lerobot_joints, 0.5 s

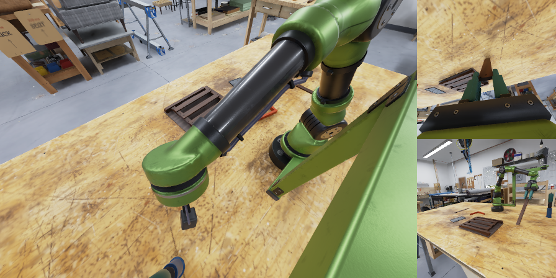R joints -55 25 29 90 -69 93 86, 198 401 202, 46 -15 -88, 30 95 0, 29. Camera 32 450 536, 41 -40 -82, -69 -72 0
{"j1.pos": -55.3, "j2.pos": 25.4, "j3.pos": 29.2, "j4.pos": 90.3, "j5.pos": -69.0, "j6.pos": 92.6, "j7.pos": 85.9, "grip.pos": 30}

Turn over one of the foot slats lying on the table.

{"j1.pos": -53.0, "j2.pos": 33.1, "j3.pos": 35.6, "j4.pos": 96.2, "j5.pos": -59.1, "j6.pos": 76.8, "j7.pos": 99.7, "grip.pos": 29}
